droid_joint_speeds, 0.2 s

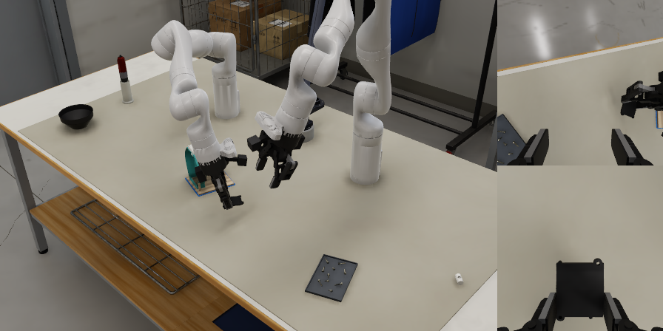R joints 27 68 -44 46 27 72 90, 517 170 85, -16 21 -97, 58 81 8, 46. L joints -22 20 -6 91 -19 62 38, 544 372 276, 21 -28 -94, -26 -94 22, 63. Camera 1416 1238 1095, -57 -61 -54, -71 70 -4

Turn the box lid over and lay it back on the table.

[0.47, 0.26, 0.25, -0.49, 0.25, 0.27, 0.05, 0.58, 0.65, 0.16, 0.71, -0.50, 0.57, 0.52, -0.85, 0.26]
